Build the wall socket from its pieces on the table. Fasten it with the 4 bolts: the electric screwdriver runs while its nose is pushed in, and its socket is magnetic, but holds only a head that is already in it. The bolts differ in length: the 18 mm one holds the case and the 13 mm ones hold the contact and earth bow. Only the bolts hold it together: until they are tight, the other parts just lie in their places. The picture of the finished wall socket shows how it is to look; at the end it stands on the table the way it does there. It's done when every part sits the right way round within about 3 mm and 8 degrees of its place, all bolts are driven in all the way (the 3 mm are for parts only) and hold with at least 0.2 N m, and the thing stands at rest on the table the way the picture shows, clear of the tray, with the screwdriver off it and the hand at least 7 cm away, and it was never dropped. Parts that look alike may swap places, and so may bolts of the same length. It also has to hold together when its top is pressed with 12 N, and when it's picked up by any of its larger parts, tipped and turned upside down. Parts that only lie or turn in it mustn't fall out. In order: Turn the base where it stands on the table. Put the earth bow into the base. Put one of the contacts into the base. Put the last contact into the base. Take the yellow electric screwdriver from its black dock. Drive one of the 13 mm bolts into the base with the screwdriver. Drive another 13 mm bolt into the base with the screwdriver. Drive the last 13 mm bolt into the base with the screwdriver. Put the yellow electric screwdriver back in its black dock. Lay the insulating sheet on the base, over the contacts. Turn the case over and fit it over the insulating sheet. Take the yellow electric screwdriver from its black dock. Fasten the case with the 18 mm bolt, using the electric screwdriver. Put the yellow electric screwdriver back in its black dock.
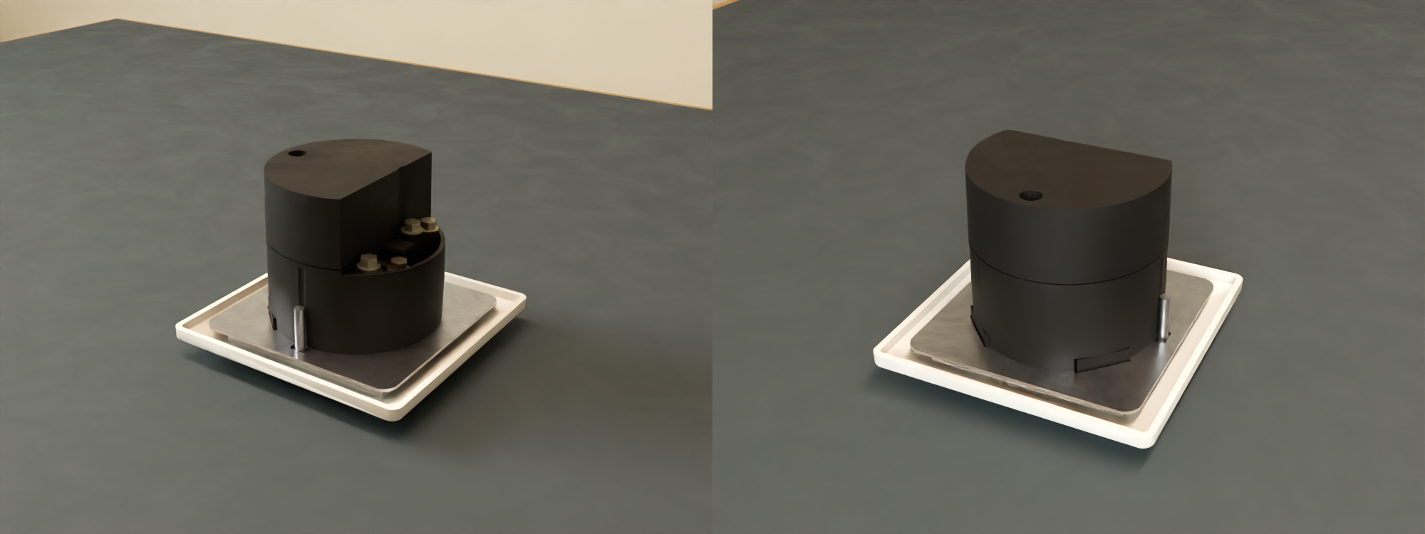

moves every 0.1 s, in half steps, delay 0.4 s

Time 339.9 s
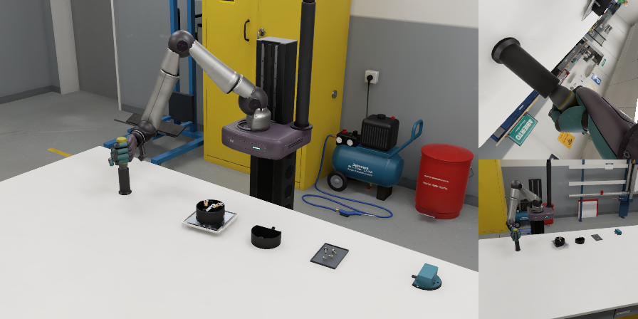C523 R385684690415506448552513416000t534561603i520538576m505538576r491534574l479532572e450593748

R507490498m500506475r499509474l499510473
R506482497m500506476r499509473l499510472
R504472498l499510473
R501460499t499513492i500506478r499510474
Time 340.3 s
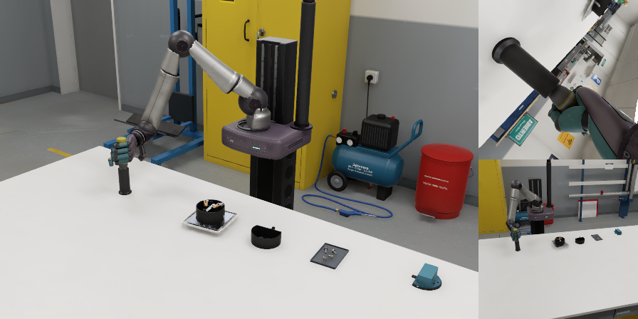C523 R385684690415506448552513416000t535561605i520537576m505537576r491532573l479531572e450593748

R499450499m500507476
R497438500t499513491i500506477
R499428499
R500418500
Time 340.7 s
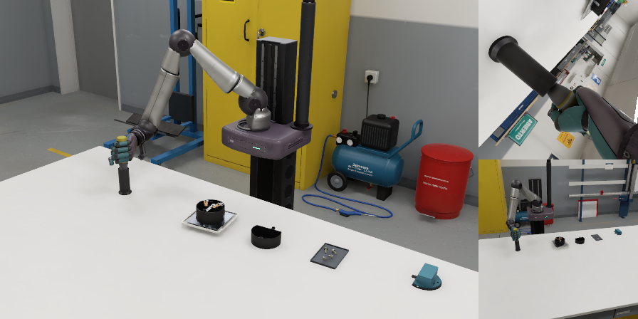C523 R386682690415506448552513416000t535561604i520536575m505536575r491531573l479530571e451592748

R500414500
R501418501t499512492
R500430500e543466513
R503446500
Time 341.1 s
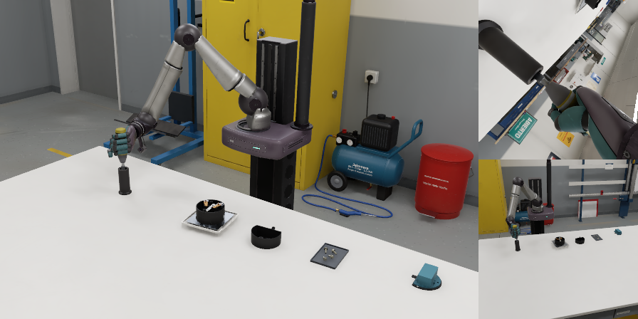C523 R385674690414506449552513415000t535561604i520536575m505536575r491531573l479530571e456586749

R501462501
Rt499512493
hold
hold
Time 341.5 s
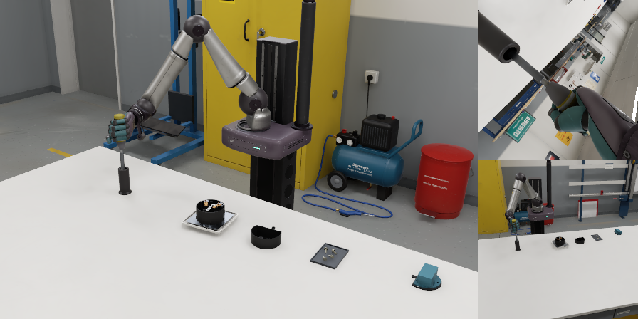C523 R385661690414506449552513415000t535562604i520536575m505536575r491531573l479530571e465579750

R501496501501498499500t498512493
hold
hold
hold
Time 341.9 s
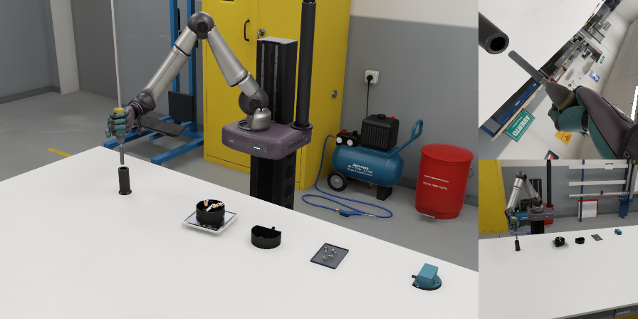C523 R385657690414506449551512415000t535561604i520536575m505536575r491531573l479530571e468577751

hold
Rt499512492
hold
hold
hold
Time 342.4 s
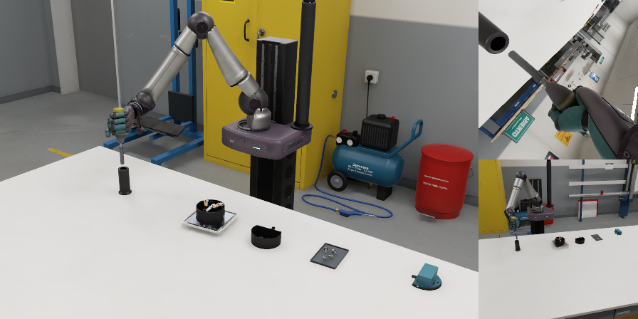C523 R385657690415506448552513416000t535561605i520536575m505536575r491531573l479530571e468577751

Ri499506477
hold
hold
hold
hold
Rt500512493i500506477l498510474
hold
hold
hold
Rl498510473
Rl498510474
Rt499512492
hold
hold
Rl498510473
hold
Rl499511474
hold
hold
hold
Rl498510473
Rl498510474
hold
hold
hold
hold
Rt498512493
hold
hold
hold
hold
Rt499512493
Rm499507476
hold
hold
Rt499512492
Rr498510474
Rm500507476
hold
Rt500512492
hold
Rr499510474
hold
hold
hold
Rt499512493
hold
hold
hold
hold
hold
hold
hold
Rm500507476
hold
hold
hold
hold
hold
hold
Rt498512492
Rr499510474
hold
hold
Rt499512493
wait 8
Rt500512492l499511474
hold
hold
hold
hold
Rl498510474
hold
hold
Rt499512493
hold
hold
hold
hold
hold
hold
Rt498512492
hold
hold
hold
hold
hold
hold
Rt499512493
